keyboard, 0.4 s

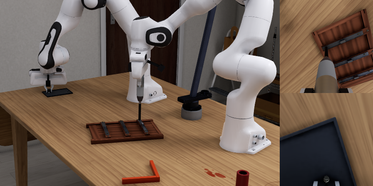R -496 758 2375, 0 100 -1, -99 0 -17, 2. L 12 560 1908, 1 100 -1, -18 -1 -98, 32. Camera 774, 0 31 95, 100 -2 0

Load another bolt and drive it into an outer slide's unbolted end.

R> x2 L> x32
